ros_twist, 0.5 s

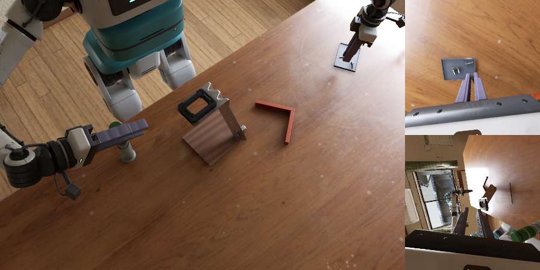R 447 -200 1076, 0 94 -33, -27 -32 -91, 25. L 453 577 814, -2 -8 -100, 69 -72 5, 11. Base. Camera 868 -302 1828, -38 25 -89, 55 83 0

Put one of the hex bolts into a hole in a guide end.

right_twist: {linear: {x: 0.000, y: 0.000, z: 0.000}, angular: {x: 0.00, y: 0.00, z: 0.00}}
right_gripper: {position: 0.025}
left_twist: {linear: {x: -0.008, y: -0.200, z: 0.088}, angular: {x: -0.47, y: -0.07, z: -0.90}}
left_gripper: {position: 0.007}
cmd_vel: {linear: {x: 0.000, y: 0.000}, angular: {z: 0.000}}
